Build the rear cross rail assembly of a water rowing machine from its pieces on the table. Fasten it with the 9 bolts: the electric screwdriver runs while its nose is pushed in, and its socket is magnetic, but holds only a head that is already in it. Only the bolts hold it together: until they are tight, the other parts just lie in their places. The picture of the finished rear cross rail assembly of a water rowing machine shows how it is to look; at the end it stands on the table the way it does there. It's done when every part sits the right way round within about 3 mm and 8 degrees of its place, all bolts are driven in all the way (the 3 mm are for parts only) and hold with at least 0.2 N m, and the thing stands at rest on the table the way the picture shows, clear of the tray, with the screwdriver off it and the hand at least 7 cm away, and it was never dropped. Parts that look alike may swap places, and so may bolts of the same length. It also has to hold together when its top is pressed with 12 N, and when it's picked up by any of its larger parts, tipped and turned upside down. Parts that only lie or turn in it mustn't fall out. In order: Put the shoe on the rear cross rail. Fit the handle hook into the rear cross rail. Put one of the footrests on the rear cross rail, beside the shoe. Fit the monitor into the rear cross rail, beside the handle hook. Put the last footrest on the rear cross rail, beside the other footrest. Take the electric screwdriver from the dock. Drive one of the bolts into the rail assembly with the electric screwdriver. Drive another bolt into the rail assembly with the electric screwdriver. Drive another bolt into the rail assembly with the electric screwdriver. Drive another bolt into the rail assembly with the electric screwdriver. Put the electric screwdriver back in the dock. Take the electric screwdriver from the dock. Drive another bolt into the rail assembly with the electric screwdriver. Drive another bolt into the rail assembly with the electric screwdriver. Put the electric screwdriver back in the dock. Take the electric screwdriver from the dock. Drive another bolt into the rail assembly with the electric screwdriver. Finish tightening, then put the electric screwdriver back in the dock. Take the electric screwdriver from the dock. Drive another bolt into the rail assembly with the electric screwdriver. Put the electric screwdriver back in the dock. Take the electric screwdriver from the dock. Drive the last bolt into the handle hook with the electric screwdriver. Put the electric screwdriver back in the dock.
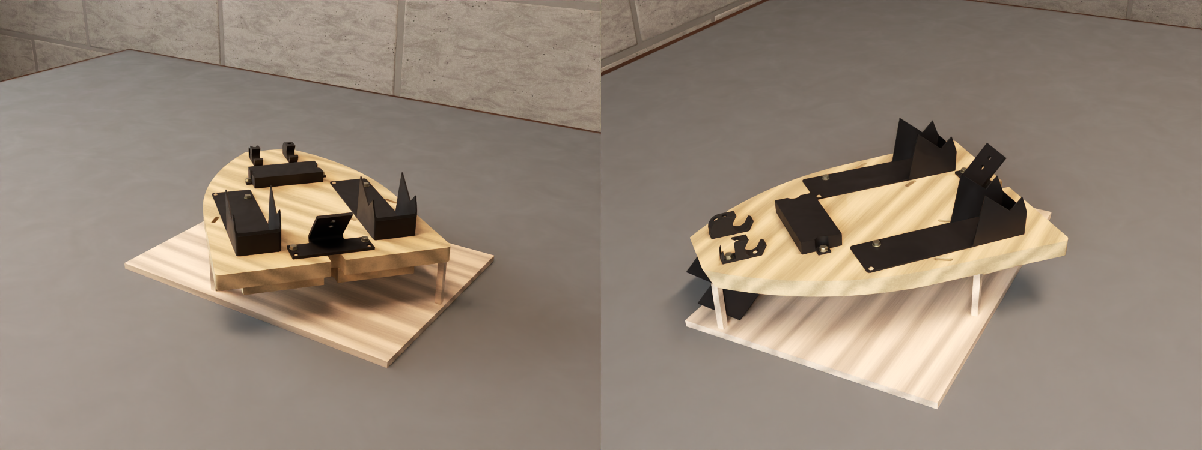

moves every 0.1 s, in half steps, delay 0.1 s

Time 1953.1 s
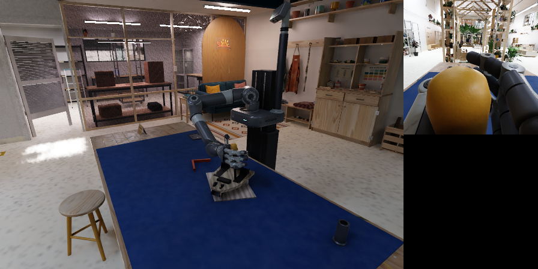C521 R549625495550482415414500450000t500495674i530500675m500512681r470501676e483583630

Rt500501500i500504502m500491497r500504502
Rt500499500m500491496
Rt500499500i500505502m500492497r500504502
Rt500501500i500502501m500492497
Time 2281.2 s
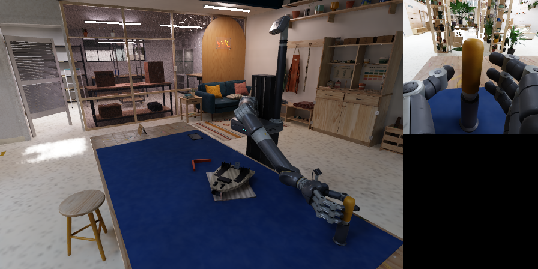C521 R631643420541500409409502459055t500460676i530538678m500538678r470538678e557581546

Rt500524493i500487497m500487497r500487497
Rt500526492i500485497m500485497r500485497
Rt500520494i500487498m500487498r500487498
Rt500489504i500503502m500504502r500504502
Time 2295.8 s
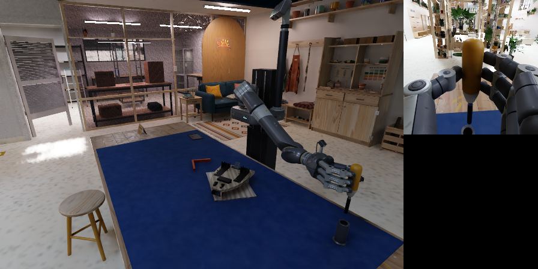C521 R631611420542497409409500458029t500475674i530527678m500527678r470527677e556553547

Rr500488497
hold
hold
Rr500487496
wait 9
Ri500487497
hold
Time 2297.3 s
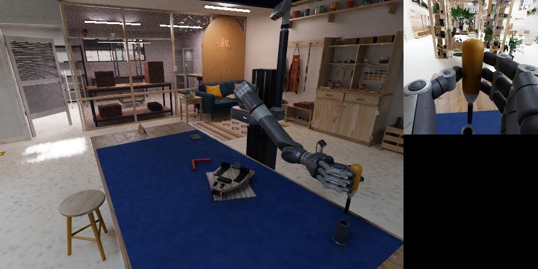C521 R631611420542497409409500458029t500475674i530527678m500527678r470528678e556553547

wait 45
Rt500525489
hold
hold
hold
Ri500486496
hold
hold
hold
hold
hold
hold
hold
hold
hold
hold
hold
hold
R497498503
R488498507501498502500
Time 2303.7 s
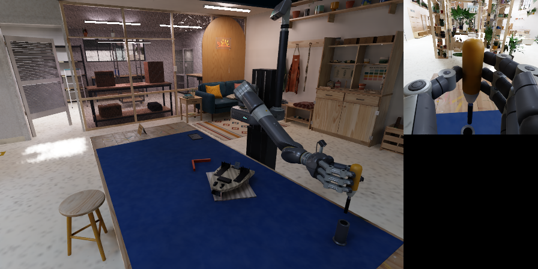C521 R631611420542497409409500458029t500475674i530527678m500527678r470528678e556553547

R472498513501496502500
R447498521503492503500
R426502527504488505500
R415504532505484503500
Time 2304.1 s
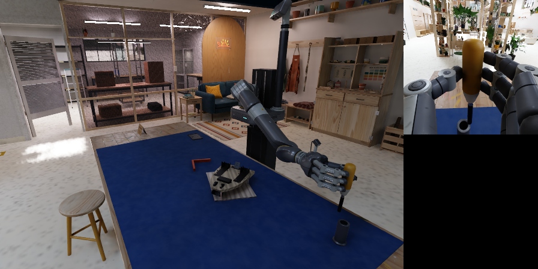C521 R623611423545499411411499455029t500475674i530527678m500527678r470528678e547549550

R413506536505482503500
R408502537505482506500
R409502541505482506500
R410504545507484505500
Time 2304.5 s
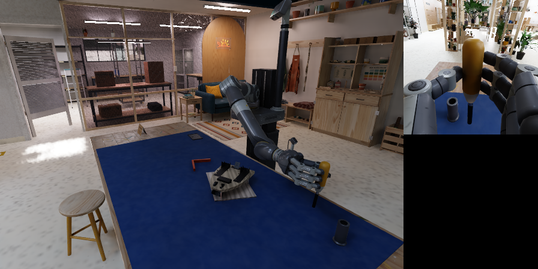C521 R603613431556505417417498444029t500475674i530527678m500527678r470528678e532544558

R413506551507484505500
R412506554504482505500
R414506556504482505500
R417506556505482506500
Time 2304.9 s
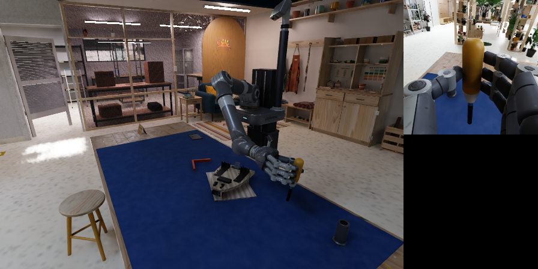C521 R584615443565511425424497435029t500475674i530527678m500527678r470528678e523538567

R421504558505482506500
R420506561505482506500
R423506564502482506500
R426506564502484506500
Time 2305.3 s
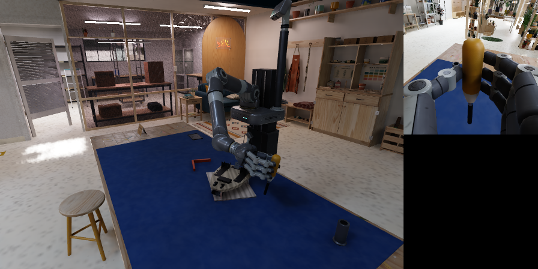C521 R566616457573517434433496426028t500476674i530527678m500527678r470528678e516535574

R430506566505484506500
R432506572505482506500
R433508576502482506500
R437508578502484506500
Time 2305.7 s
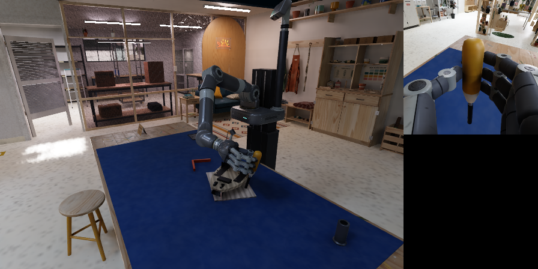C521 R551618472579522443443496418028t500476674i530527678m500527678r470528678e511532581

R440506578502484506500
R443504578502482506500
R443506578502482506500
R447508580502484506500e485496523
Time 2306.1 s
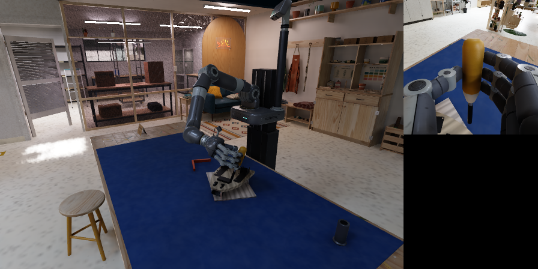C521 R538620490584527453453494412028t500476674i530527678m500527678r470528678e506531588

R448508582502484506500
R451508582502484506500
R451506585502482506500
R452504586502482506500
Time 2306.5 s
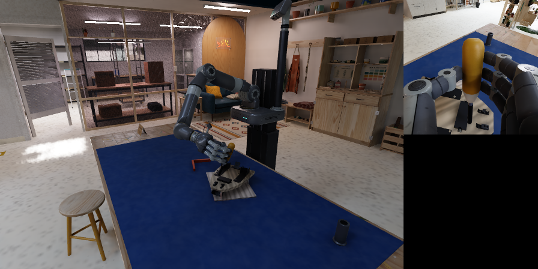C521 R527622508587532463463494407028t500476674i530527678m500527678r470528678e502530595

R454504585501484507500
R456504585501484507500
R458504587502484506500
R460506587502484506500
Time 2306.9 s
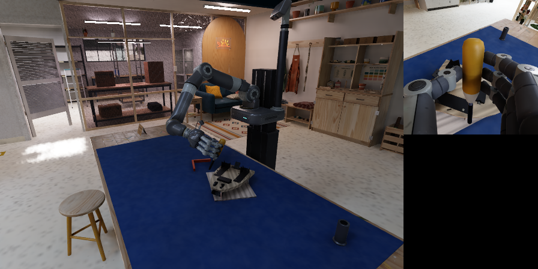C521 R516624528589537473474493404028t500476674i530527678m500527678r470528678e498528603

R462508589501484507500
R462508589501484507500e490498526
R461510592499484506500
R467510592499484506500
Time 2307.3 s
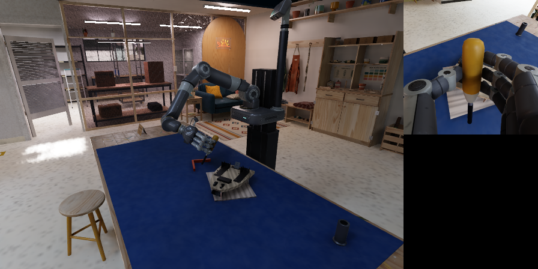C521 R508626548589542483485492401028t500476674i530527678m500527678r470528678e496527611

R471508594501484507500
R473508593501484507500
R474508594499484506500
R475508596499484506500
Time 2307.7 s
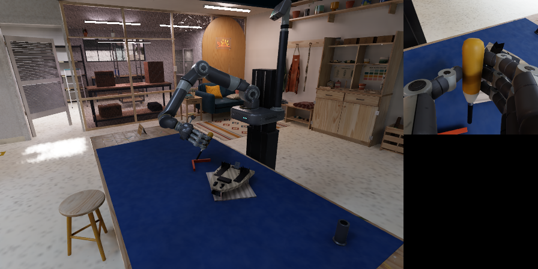C521 R501628569588547493496492400028t500476674i530527678m500527678r470528678e495525619

R477510597501484507500
R478510599501484507500e501490523
R478508596499484506500
R478508593499484506500
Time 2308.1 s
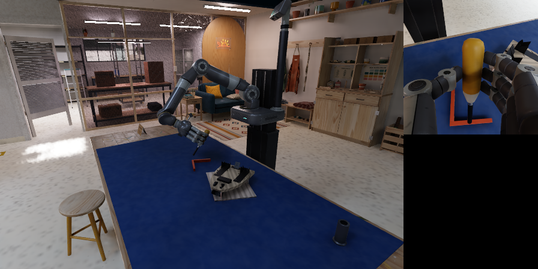C521 R496630591586551502507491401028t500476674i530527678m500527678r470528678e495523625

R480510595499484506500
R481508593498484507500
R481506593498484507500
R485506598499484506500
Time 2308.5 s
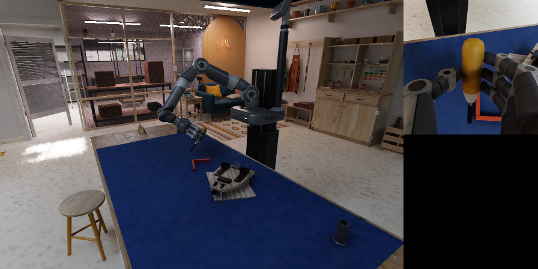C521 R492632609583555509517490402028t500476674i530527678m500527678r470528678e495521631

R488508598499484506500
R487508597498486507500
R488508595498486507500
R488506595498484507500
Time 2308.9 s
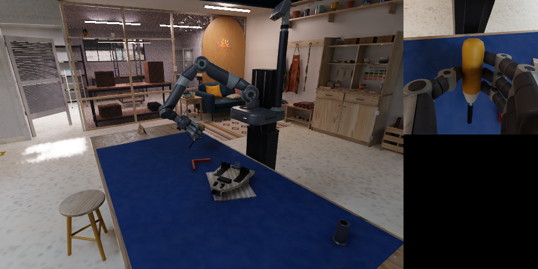C521 R489634631579559517528490405028t500476674i530527678m500527678r470528678e496518638

R491506596498484507500
R494508593498484507500
R494508593498484507500
R495510595497486505500
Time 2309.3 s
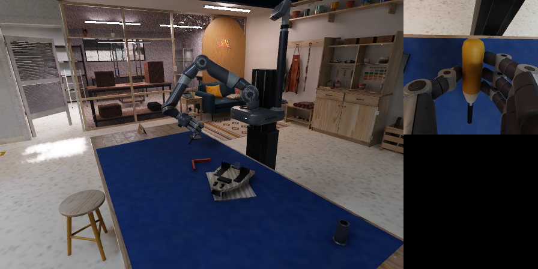C521 R487637653574563525540490409028t500476674i530527678m500527678r470528678e498516645

R495510595497486505500
R494510596496484508500
R495510595496484508500
R497510596495484507500
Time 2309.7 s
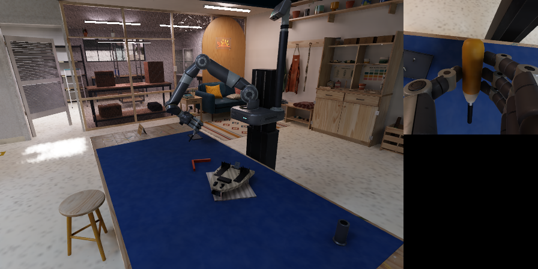C521 R485640677567567532552489415028t500476674i530527678m500527678r470528678e500514654

R498510598497484505500
R499512597497484505500
R501514595495484507500
R502512597495482507500
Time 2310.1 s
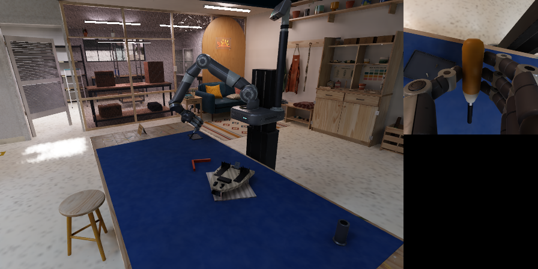C521 R485642696561570536560488421028t500476674i530527678m500527678r470528678e501514661

R503510598495482507500
R504510596495484507500
R504510596494484508500
R505512597492482506500
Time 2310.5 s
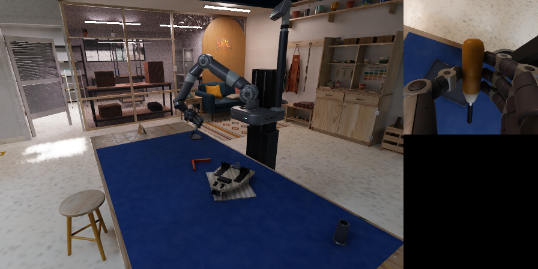C521 R485646721552575541571488431028t500476674i530527678m500527678r470528678e505514672

R505512597494482505500e519504552
R504514593495482507500
R503518583495482507500
R503518563495486504500
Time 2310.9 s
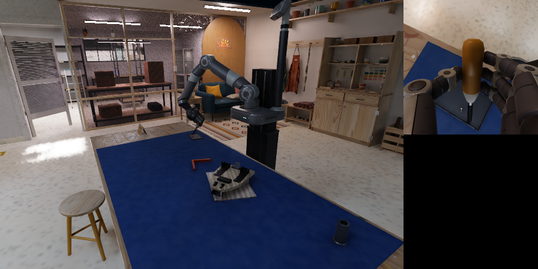C521 R486650742543579543580487442028t500476674i530527678m500527678r470528678e509516683

R502516543497490503500
R502514522
R501512507
hold
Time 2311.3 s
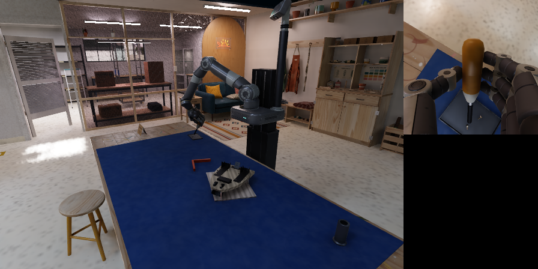C521 R487653750540580544584487447028t500476674i530527678m500527678r470528678e509519687

R499500498
R500498497498500501500
hold
R500498500
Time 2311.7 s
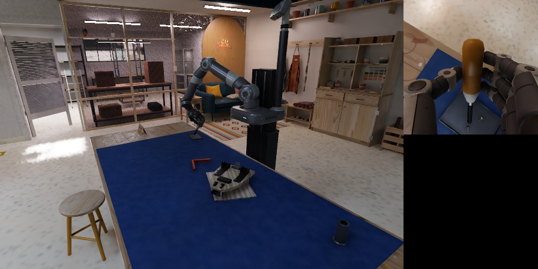C521 R487654750539581544584487447028t500476674i530527678m500527678r470528678e509519687

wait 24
Ri500486495
hold
hold
Ri500486496m500487497
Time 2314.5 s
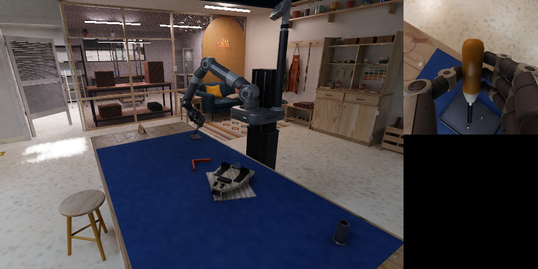C521 R487654750539581544584487447028t500476674i530527678m500527678r470528678e509519687

hold
hold
hold
hold
Rm500487496
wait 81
Rm500486496
hold
hold
hold
hold
hold
hold
hold
hold
hold
hold
hold
hold
hold
hold
hold
hold
hold
hold
hold
hold
hold
hold
hold
hold
hold
hold
hold
hold
hold
hold
hold
hold
hold
hold
hold
hold
hold
hold
hold
hold
hold
hold
hold
hold
hold
hold
hold
hold
hold
hold
hold
hold
hold
hold
hold
hold
hold
hold
hold
hold
hold
hold
hold
hold
hold
hold
hold
hold
R495502497500498503500
R491508495498496504500
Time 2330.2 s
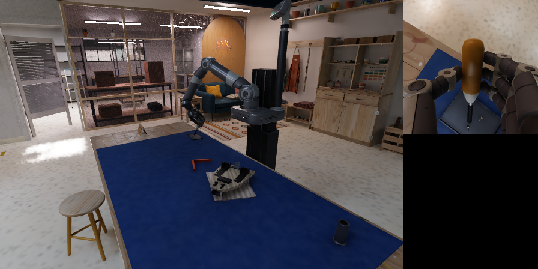C521 R486654750539581544584488447028t500476674i530527678m500527678r470528678e509519687

R491510492
R492510491
R494506489
R497502490
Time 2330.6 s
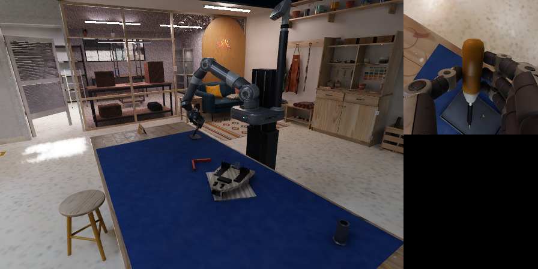C521 R485657749537582544585488449028t500476674i530527678m500527678r470528678e509520687

R498500491
R495498491
R494498489r500487497
R495498488
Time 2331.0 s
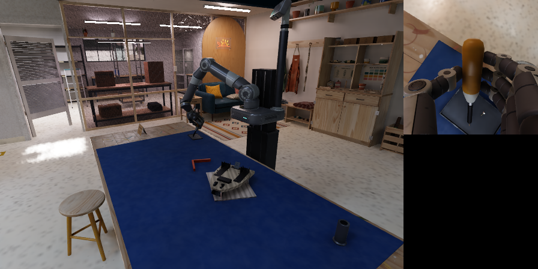C521 R483657747537582544585489449028t500476674i530527678m500527678r470528678e508520686

R495498488
R494496487i500486496r500487496
R494498487t500524490
R494500487
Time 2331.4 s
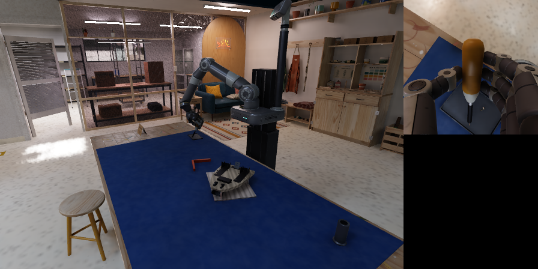C521 R483657745537582543585489449028t500476674i530527678m500527678r470528678e507520685

R495498491
R495498494
R489498499500490500500
R481500502500478500500
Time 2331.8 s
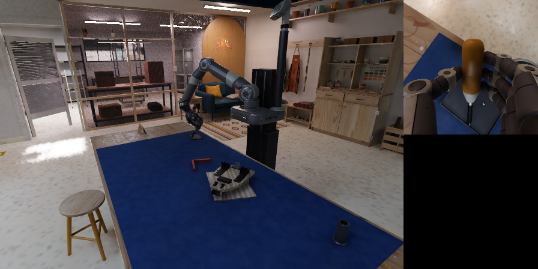C521 R481657742537582544586489450028t500476674i530527678m500527678r470528678e507520683

R474498503500470500500
R471498503500466500500
R468498503501466502500
R467498501501466502500
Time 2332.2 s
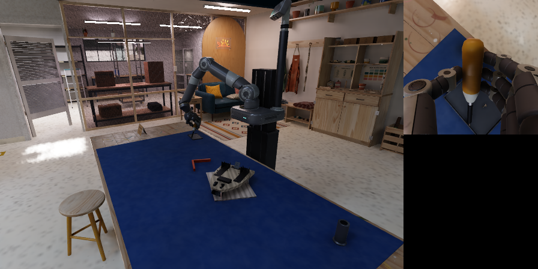C521 R475658744526582551595488471028t500476674i530527678m500527678r470527678e506518681

R470498499500468500500
R473498496500470500500e505492496
R485498494500480500500
R496498493
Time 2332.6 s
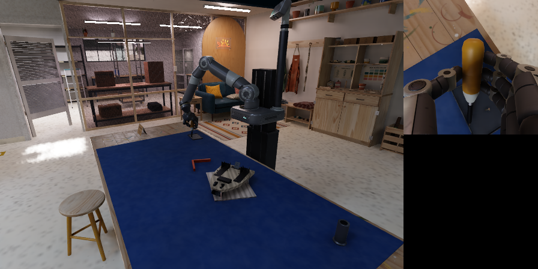C521 R468658743513582556599488494028t500476674i530527678m500527678r470527678e507517680

R502498490
R505498488
R506496485
R506496482
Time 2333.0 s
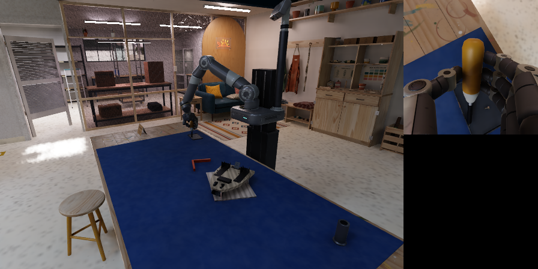C521 R469658741512582556599489495028t500476674i530527678m500527678r470527678e507516679

R508496481
R510498481
R509498482
R507498484
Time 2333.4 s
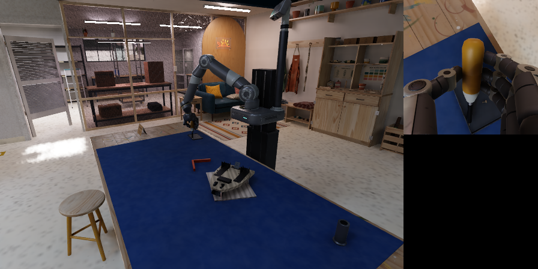C521 R470657737512582556599489495028t500476674i530527678m500527678r470527678e507515676

R506498485
R504498489
R504498492
R505498493
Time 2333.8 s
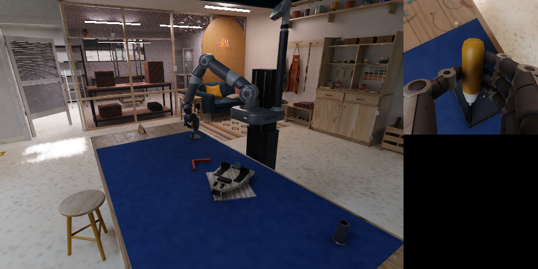C521 R471657734512582556599489495028t500476674i530527678m500527678r470527678e506513674

R513498494500510500500
R523498497500522500500
R529498497500530500500
R532498495500532500500
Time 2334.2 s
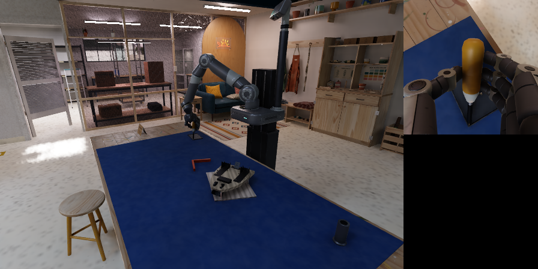C521 R475657733518582554598489484028t500476674i530527678m500527678r470527678e507514675

R523496497500522500500
R508494501
R502492506
R500490510
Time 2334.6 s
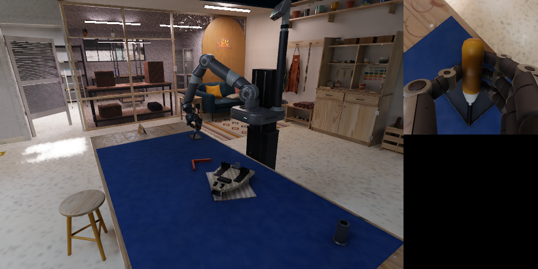C521 R479657733525582552595489472028t500476674i530527678m500527678r470527678e507514676

R503488513
R504486515
R505490512
hold
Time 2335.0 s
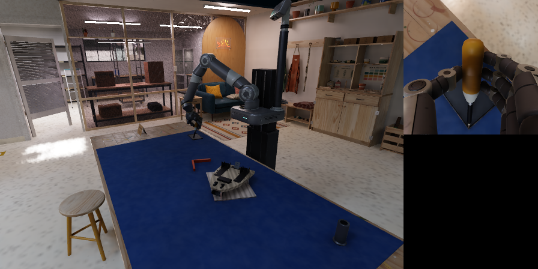C521 R480654736525582552595489472028t500476674i530527678m500527678r470527678e509512677

hold
hold
hold
Rm500486495
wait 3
